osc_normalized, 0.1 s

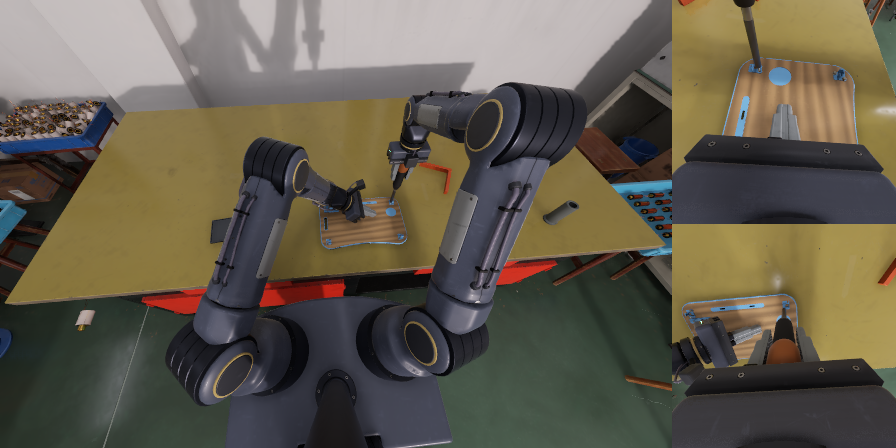R 533 -261 167, -1 0 -100, 0 -100 0, 34. L 484 -180 26, 0 -77 -64, -100 0 0, 0. Base. Camera 40 -7 718, 51 -4 -86, -9 -100 0

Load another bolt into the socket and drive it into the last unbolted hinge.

[-0.001, 0.001, -0.003, 0.000, 0.000, 0.000, 0.56, 0.000, 0.000, 0.000, 0.000, 0.000, 0.000, 1.00, 0.000, 0.000, 0.000]
